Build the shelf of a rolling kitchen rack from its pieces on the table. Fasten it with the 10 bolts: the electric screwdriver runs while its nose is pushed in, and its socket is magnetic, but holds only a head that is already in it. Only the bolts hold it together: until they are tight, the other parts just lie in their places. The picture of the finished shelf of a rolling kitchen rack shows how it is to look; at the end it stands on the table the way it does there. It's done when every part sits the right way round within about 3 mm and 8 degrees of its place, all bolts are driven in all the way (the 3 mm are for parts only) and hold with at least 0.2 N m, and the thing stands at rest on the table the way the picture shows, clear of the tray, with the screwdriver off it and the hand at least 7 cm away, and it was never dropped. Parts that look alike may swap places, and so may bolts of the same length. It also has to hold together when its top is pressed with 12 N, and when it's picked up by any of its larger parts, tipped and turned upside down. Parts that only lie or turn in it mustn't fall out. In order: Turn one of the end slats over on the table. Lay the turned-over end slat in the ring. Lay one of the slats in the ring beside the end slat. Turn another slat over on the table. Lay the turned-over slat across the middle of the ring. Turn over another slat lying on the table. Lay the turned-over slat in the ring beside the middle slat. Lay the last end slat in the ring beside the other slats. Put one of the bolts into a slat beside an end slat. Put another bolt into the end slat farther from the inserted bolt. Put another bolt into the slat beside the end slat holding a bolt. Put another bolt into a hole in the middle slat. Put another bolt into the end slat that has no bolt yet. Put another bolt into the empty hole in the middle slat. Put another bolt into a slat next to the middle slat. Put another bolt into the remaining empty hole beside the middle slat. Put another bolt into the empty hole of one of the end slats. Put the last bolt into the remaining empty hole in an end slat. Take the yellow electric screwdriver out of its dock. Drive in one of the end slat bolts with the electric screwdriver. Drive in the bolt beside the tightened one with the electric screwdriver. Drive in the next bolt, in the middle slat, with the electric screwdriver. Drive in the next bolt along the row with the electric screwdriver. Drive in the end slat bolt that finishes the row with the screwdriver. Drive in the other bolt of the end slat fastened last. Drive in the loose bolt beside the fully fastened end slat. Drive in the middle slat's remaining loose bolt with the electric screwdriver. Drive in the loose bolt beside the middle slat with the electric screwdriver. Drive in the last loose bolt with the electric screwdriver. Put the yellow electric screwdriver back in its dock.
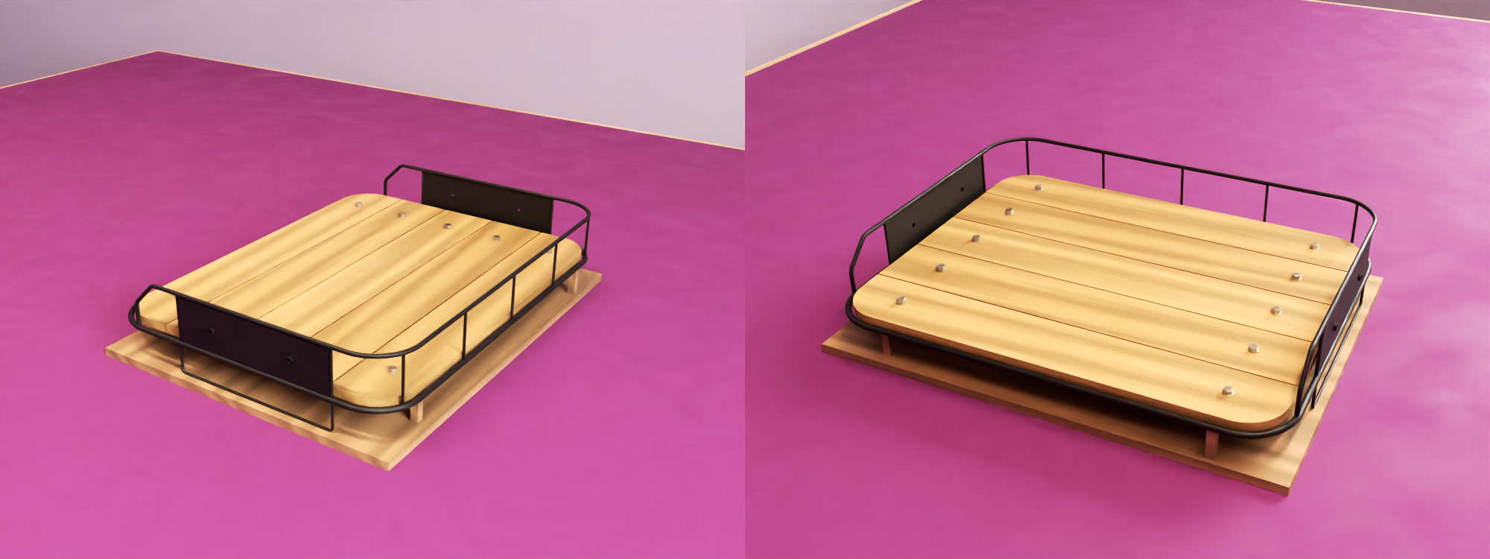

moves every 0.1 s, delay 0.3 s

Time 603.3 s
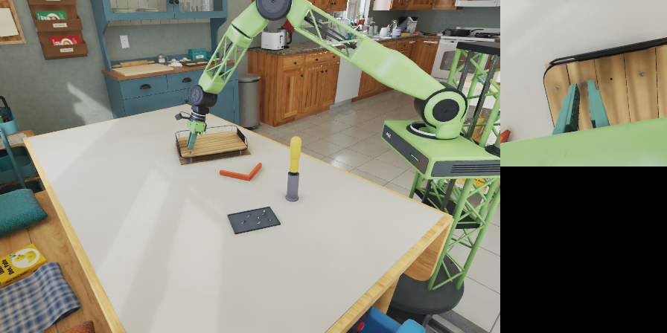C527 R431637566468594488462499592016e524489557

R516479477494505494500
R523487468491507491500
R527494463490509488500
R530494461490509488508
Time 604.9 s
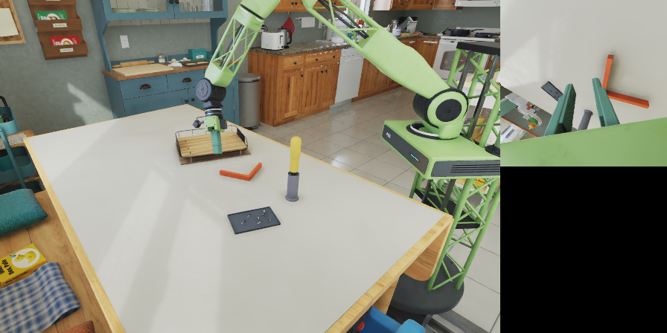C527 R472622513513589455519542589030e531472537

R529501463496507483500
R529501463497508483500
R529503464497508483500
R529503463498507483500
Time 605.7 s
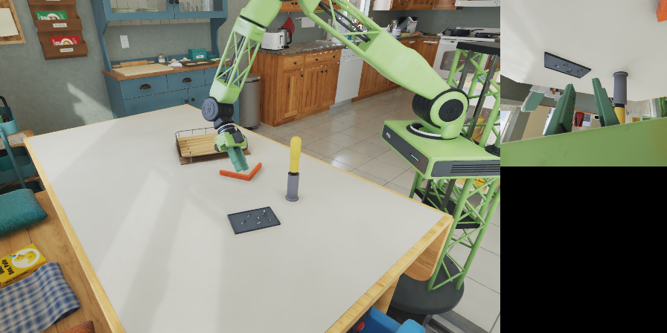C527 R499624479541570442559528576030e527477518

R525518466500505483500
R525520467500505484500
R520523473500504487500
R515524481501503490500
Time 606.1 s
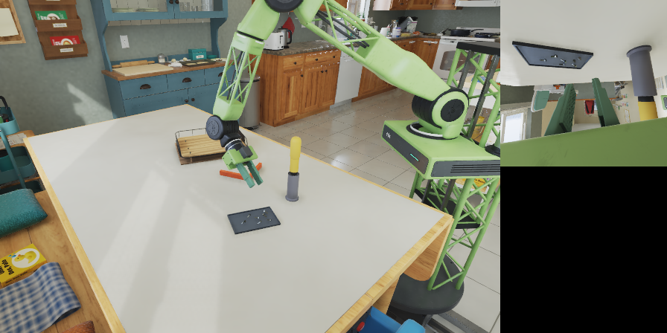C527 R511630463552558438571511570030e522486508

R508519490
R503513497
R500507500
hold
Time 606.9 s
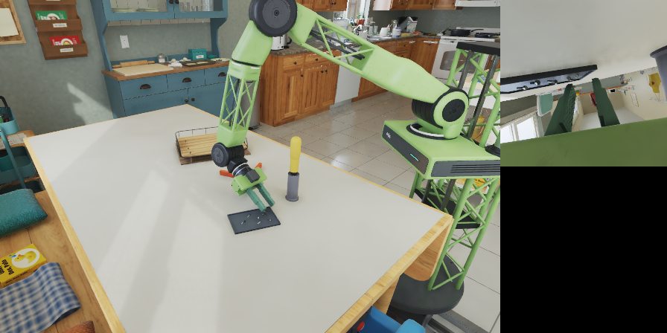C527 R518641454558551436575500567030e516498501

hold
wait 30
R500500500500500500484
R499501500500499500500
R497502501500498500487
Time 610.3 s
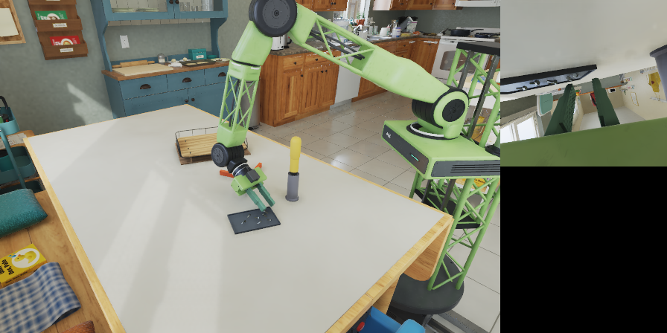C527 R518641454558550436575499567030e516498501

R496504501500497500500
R495506501500497500500
R496506500500497500500
R499505499
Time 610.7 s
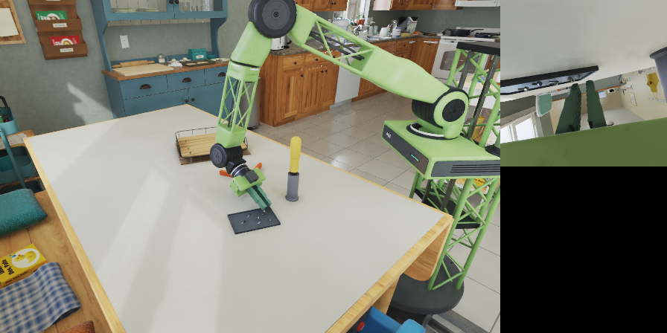C527 R517642455559550437573499568011e516499500

R501504499
R500504499
hold
R501501500
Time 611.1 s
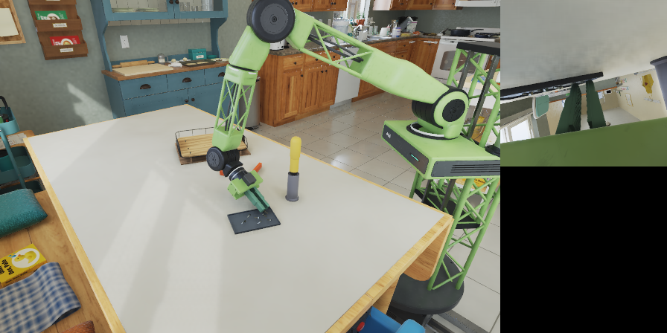C527 R516644455561550439571499571011e515502500

R501501500500500500489
hold
hold
hold
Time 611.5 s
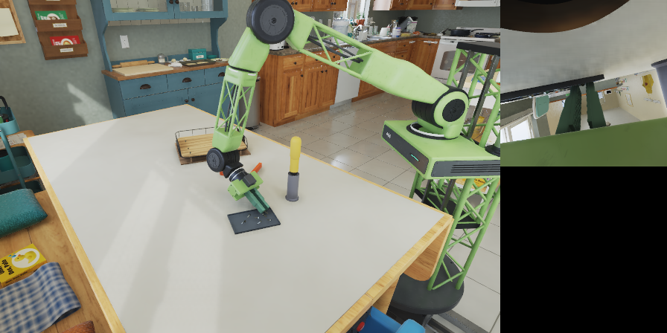C527 R516645455561550439571499570011e514503499

hold
hold
hold
hold
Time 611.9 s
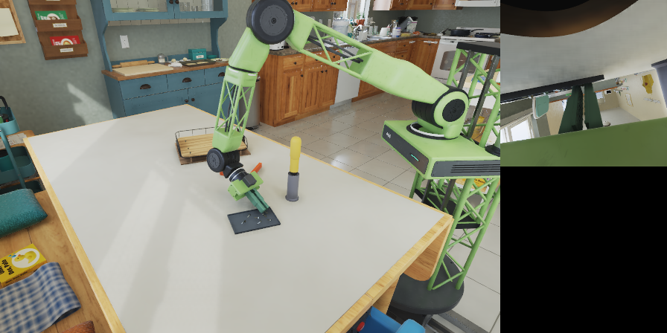C527 R516645455561550439571499570006e514503499

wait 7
R500499500
R500498500
R500497500
R500496500
R500493501
R499487503501500500500
R498479510504500500500
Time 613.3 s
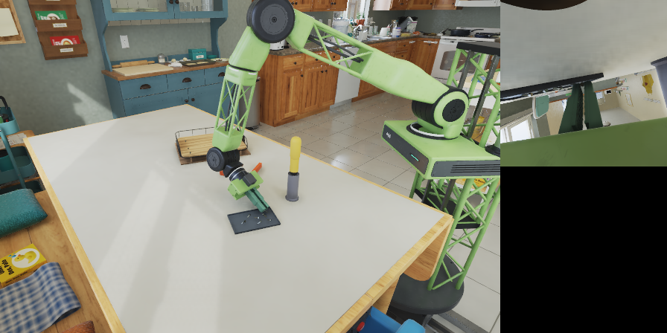C527 R516644455561550439571499570006e514502499

R496472521509499499500
R494471533513499498500
R492474540516499498500
R491478544517499499500
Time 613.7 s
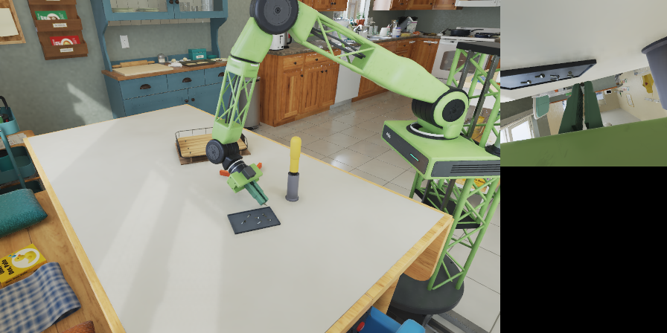C527 R515637458561553441571496570006e517497501

R491482545518499499500
R491486546519499500500
R491490546519500501500
R491493547519501503500
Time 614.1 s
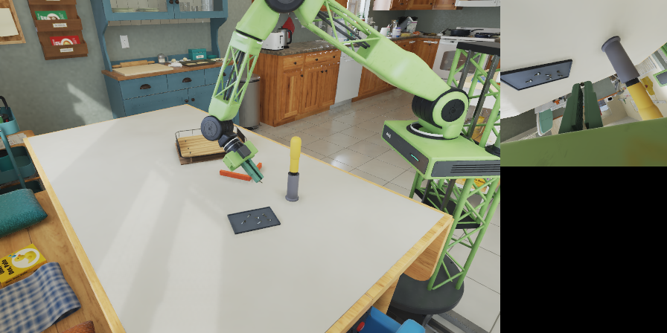C527 R511626475563564455570478568006e523483508

R490497548518501503500
R490499547518501504500
R489500548518502505500
R489499549518502506500
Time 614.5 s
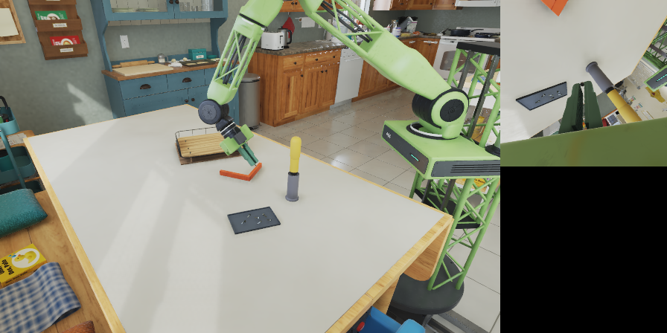C527 R507622496560575474572463558006e528475515

R489500549517503507500
R489501549517503508500
R489502550516503509500
R488503549515503510500
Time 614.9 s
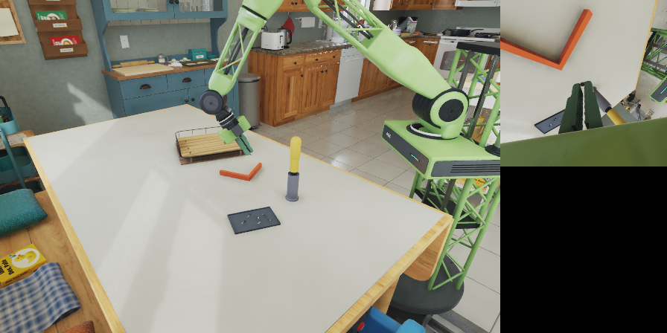C527 R502621517554584492577455545006e531471521

R487504551515504511500
R486504551514504512500
R485505552513504513500
R485505552512504513500
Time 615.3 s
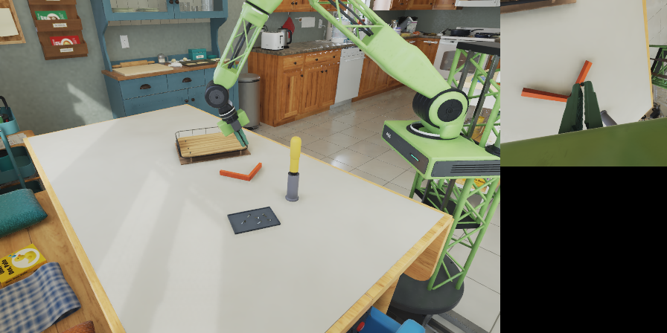C527 R497622538541591509585458531006e534468528

R483505553511504514500
R482505553510504514500
R483505553509504514500
R485506552507503515500
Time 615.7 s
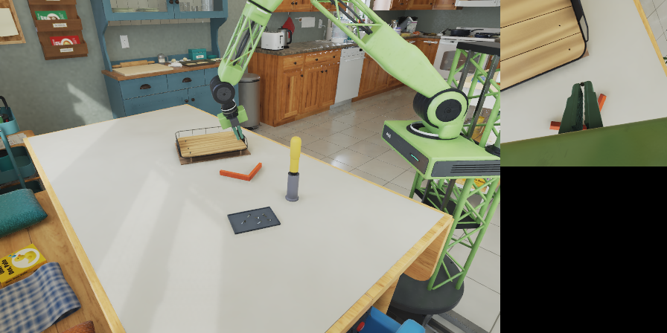C527 R490624563523594525595473517006e536466540

R487506550506503514500
R489508542504502512500
R492514528503501508500
R497515515502501505500
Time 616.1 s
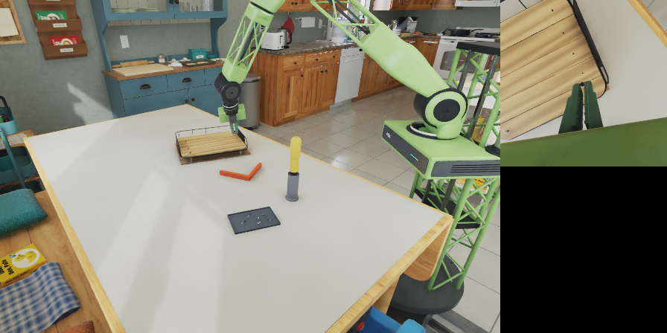C527 R484626583507594533599489510006e537466548

R499514506
R500510502
hold
R500501500
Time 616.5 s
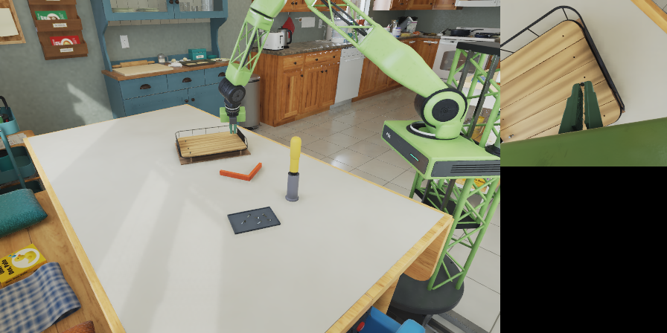C527 R481632594498593536600499508006e536471557

R500500500
hold
hold
hold
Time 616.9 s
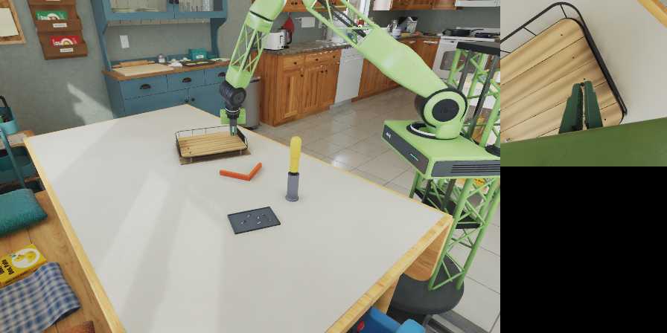C527 R481633594498593536600499508006e535472557

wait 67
R500501500
R500502501
R501505502
R501507503
R500507503
R500506502
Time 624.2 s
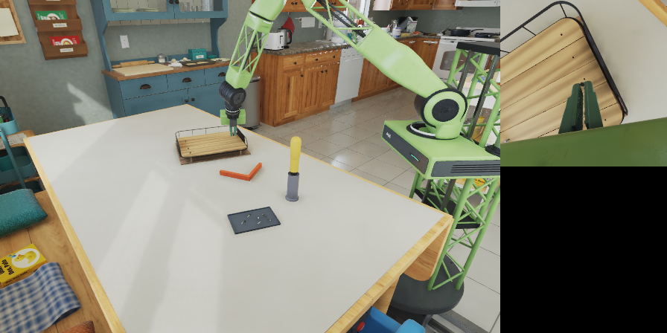C527 R481634594498593536600499508006e535472557

R500505501
R500504500
hold
hold
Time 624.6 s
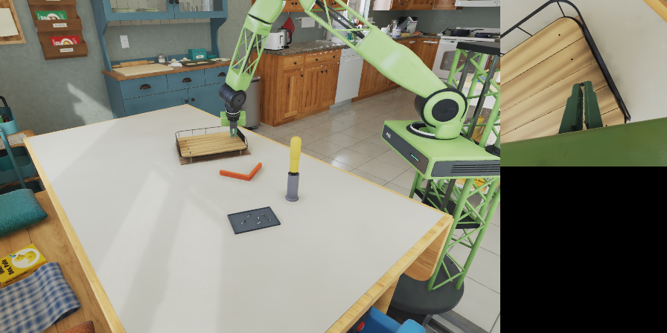C527 R481636595498593536600499508006e534474558

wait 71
R499500500
hold
hold
hold
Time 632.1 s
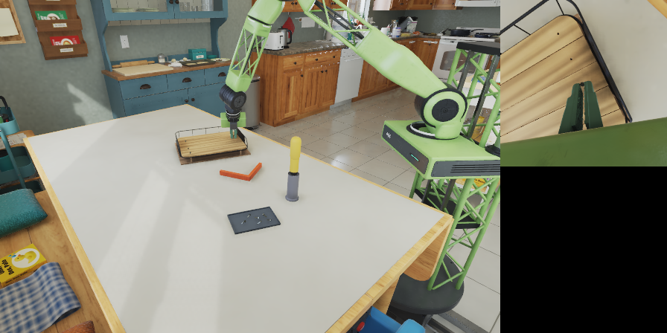C527 R481637595498593536600499508006e533475559

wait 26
R500501499
R500503499
R500505500
R500506501e502506501
R500504500
hold
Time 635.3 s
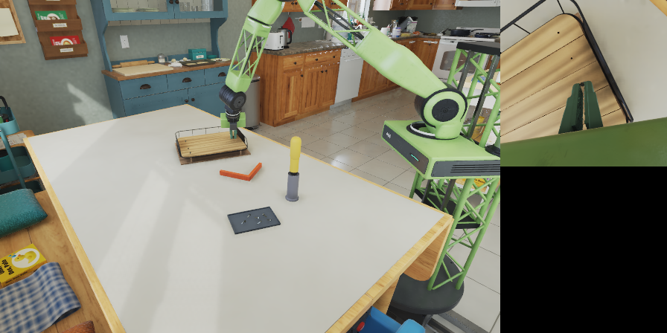C527 R481638595498593536600499508006e532476558

hold
hold
hold
hold
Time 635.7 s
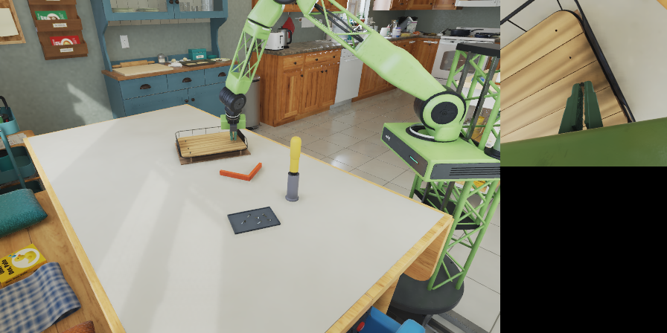C527 R481639595498593536600499508006e533477558

hold
hold
hold
hold
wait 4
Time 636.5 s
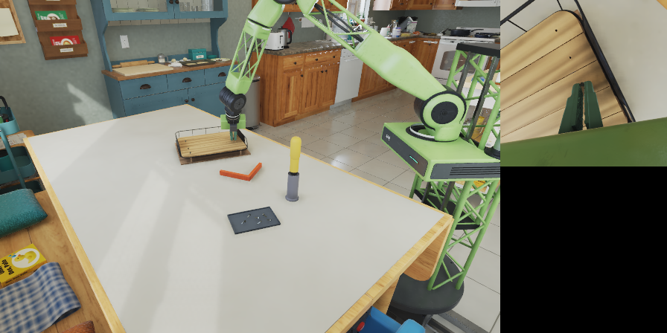C527 R481639595498593536600499508006e533477558

hold
hold
hold
hold
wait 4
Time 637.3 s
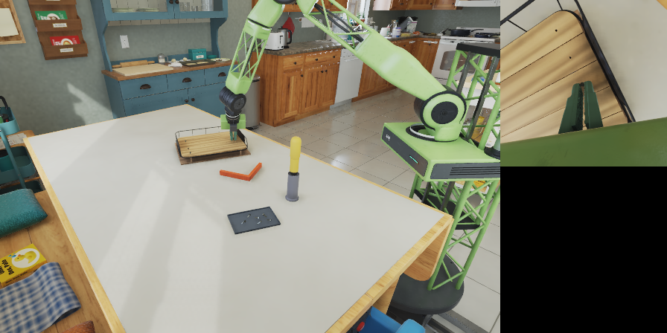C527 R481640595498593536600499508006e533477558

hold
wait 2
R500500500500500500515
R500500500500500500505
hold
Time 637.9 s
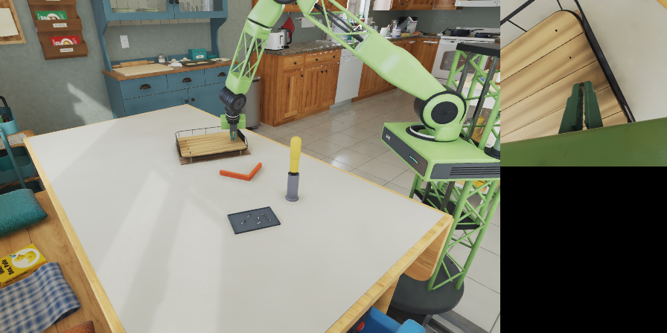C527 R481640595498593536600499508006e533477558

hold
hold
R500499500
R500498500500500500505
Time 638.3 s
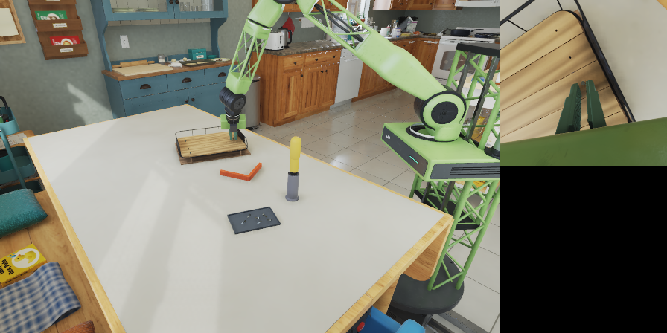C527 R481640595498593536600499508011e533477558

R500498500
R500498500
hold
hold
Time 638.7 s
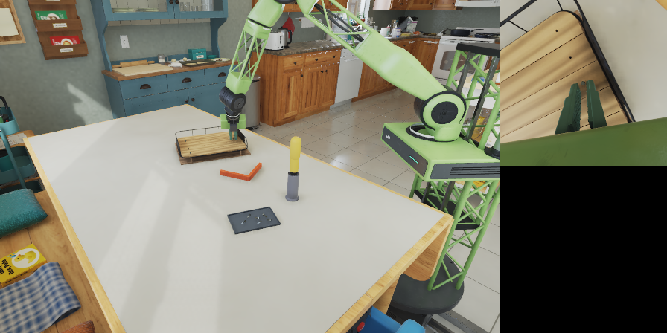C527 R481639595498593536600499508016e533477558

hold
hold
hold
hold
hold
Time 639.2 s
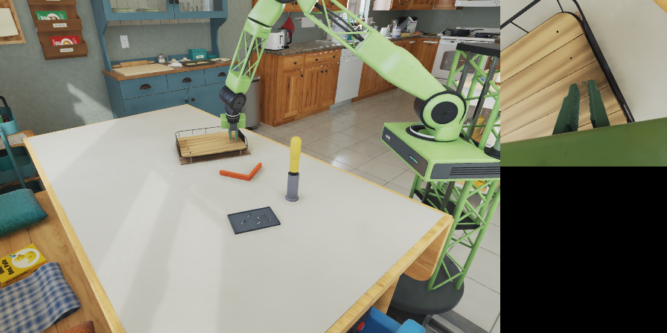C527 R481639595498593536600499508016e533476558

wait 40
R500494500
R501485500
R503476495499500499500
R504471487498500497500
R507475474498499493500
R510485462497498490500
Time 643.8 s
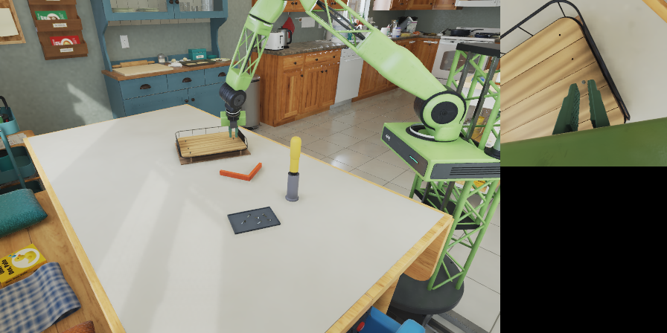C527 R481634595498593536600499508016e535474558

R512493453495498488500
R513496450493498487509
R514497449492498487500
R515497449491498487514
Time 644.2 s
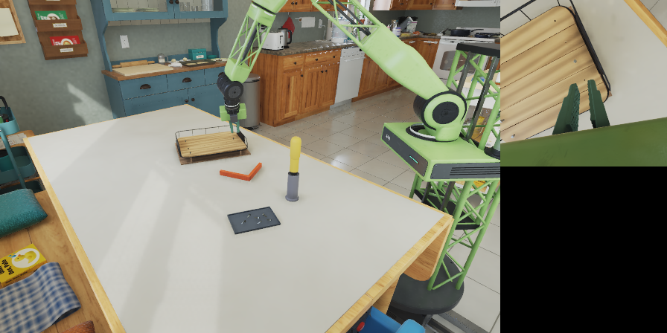C527 R486625579510595531599486511016e539466548

R515497448490498487500
R514497448489498487500
R513497448488497488500
R513498448487497489500
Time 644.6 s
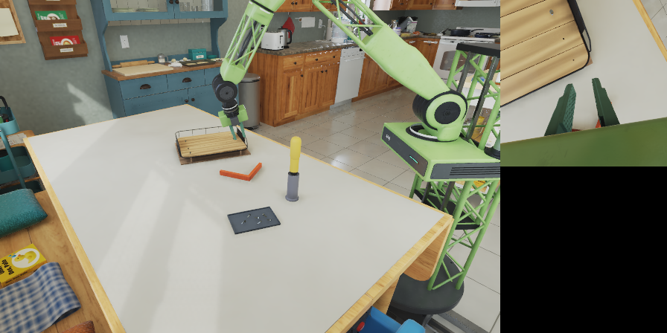C527 R491623560524594522595472516030e538466539

R513499447486498489500
R513500447485498490500
R513499448484498491500
R512498450483498492500
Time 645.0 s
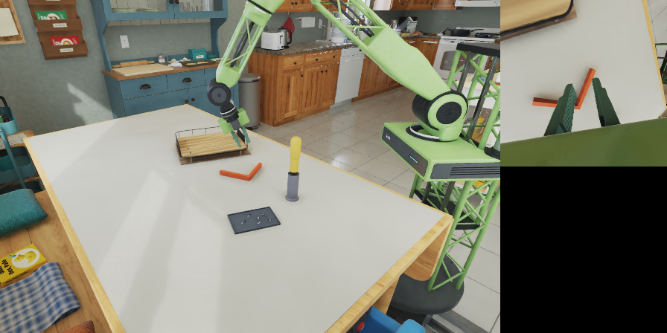C527 R497622537540591507588460526030e536467530

R511498452483499493500
R511499452483499494500
R511500452482499495500
R510502452482500496500
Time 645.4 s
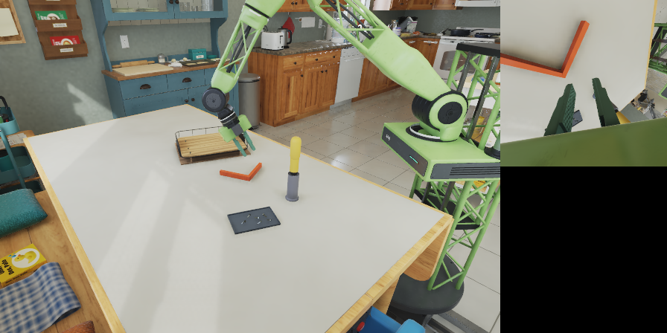C527 R503622515551585489581456539030e533470523

R510503452482500498500
R510504452482501499500
R510506452482501499500
R508509451482501500500
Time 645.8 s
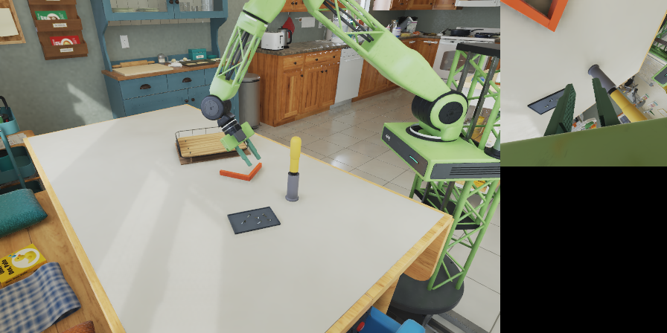C527 R508622494557576469578462550030e531473517

R506513452482502501500
R507515455482502502500
R508519457483503503500
R508521458484503504500
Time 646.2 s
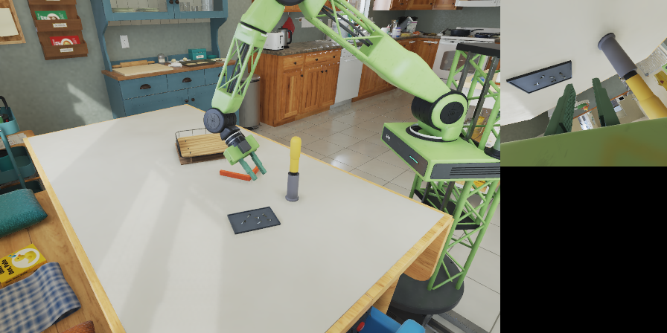C527 R512625473557565450578476558030e528478510

R507523466486503504500
R505524476490503503500
R503520488
R501514496498501500500
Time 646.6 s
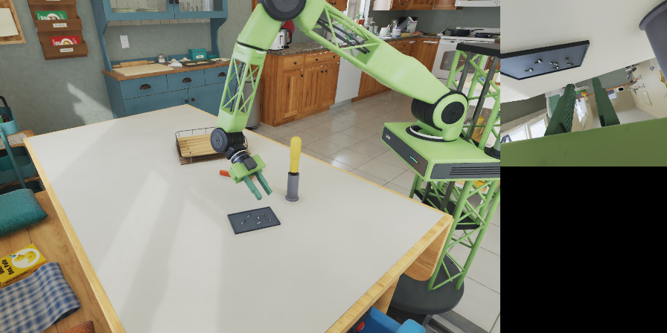C527 R515632454553553434580494560030e522488503

R501508500499500500500
R500504501
hold
R500501500
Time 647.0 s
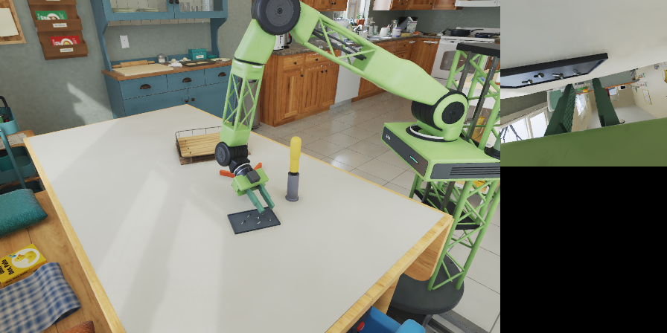C527 R516640449551549429581500558030e518497500

hold
hold
hold
hold
hold
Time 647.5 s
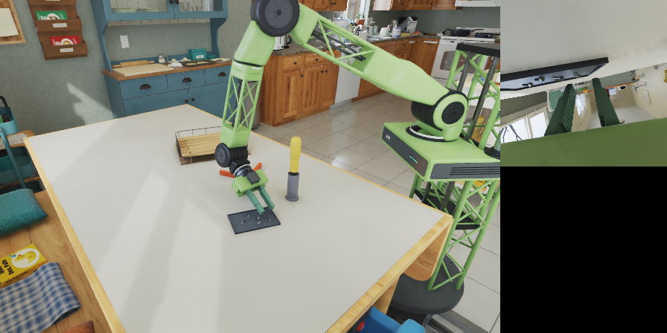C527 R516641449551549429581500558030e517498500

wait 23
R500501500500500500484
R498502501500499500500
R496504502500498500480
R496506502500498500500
R496507501500498500500
R497507500500498500500
R499506499
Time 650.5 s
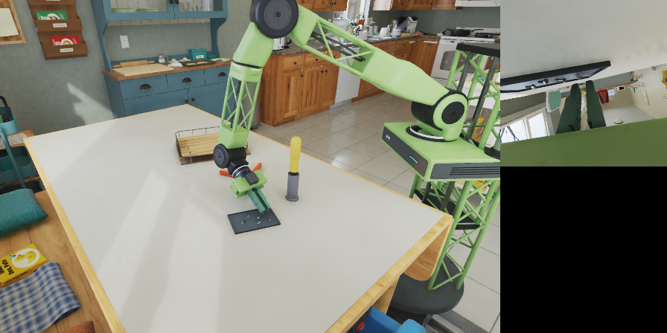C527 R515642450552549430580500560010e517499500

R500504499
R501503499
hold
R500503500500500500490
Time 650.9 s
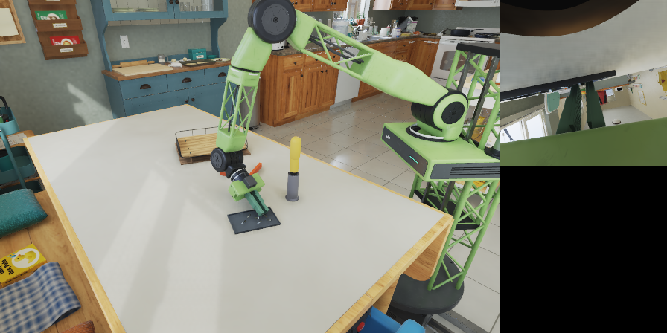C527 R514645450554549431579500561010e515502499

hold
hold
hold
hold
hold
